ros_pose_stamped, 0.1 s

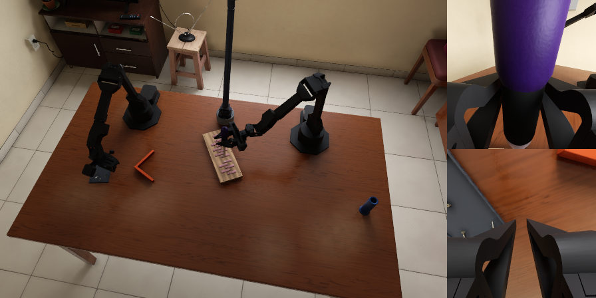R 461 -479 62, 6 12 -99, 26 96 13, 13. L 310 20 220, 48 -88 1, -88 -48 -1, 29. Camera 1114 200 1395, -54 -10 -83, -18 98 -1
right_pose: {position: {x: 0.4613, y: -0.4785, z: 0.0621}, orientation: {x: 0.131, y: 0.989, z: 0.062, w: 0.023}}
right_gripper: {position: 0.0130}
left_pose: {position: {x: 0.3099, y: 0.0200, z: 0.2201}, orientation: {x: 0.604, y: -0.362, z: 0.611, w: 0.362}}
left_gripper: {position: 0.0294}

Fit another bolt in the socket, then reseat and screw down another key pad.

right_pose: {position: {x: 0.4476, y: -0.5219, z: 0.0632}, orientation: {x: 0.092, y: 0.995, z: 0.038, w: 0.019}}
left_pose: {position: {x: 0.3099, y: 0.0201, z: 0.2200}, orientation: {x: 0.604, y: -0.362, z: 0.611, w: 0.362}}
left_gripper: {position: 0.0194}
